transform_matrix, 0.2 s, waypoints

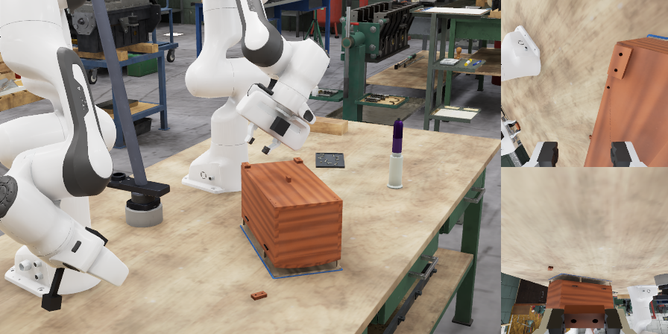R 295 -519 143, 12 65 -75, -98 19 0, 30. L 323 56 246, -35 -48 -80, 48 64 -60, 43. Camera 1131 -1455 757, -46 83 -32, 88 48 -1
right matrix: -0.142 -0.983 0.120 0.295 -0.736 0.186 0.651 -0.519 -0.662 0.005 -0.749 0.143; gripper: 0.030
left matrix: -0.804 0.478 -0.353 0.323 0.594 0.644 -0.482 0.056 -0.003 -0.597 -0.802 0.246; gripper: 0.043

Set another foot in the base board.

right matrix: -0.101 -0.988 0.114 0.318 -0.669 0.152 0.727 -0.471 -0.736 -0.003 -0.677 0.163; gripper: 0.000
left matrix: -0.899 0.251 -0.358 0.366 0.437 0.499 -0.748 0.035 -0.009 -0.829 -0.559 0.273
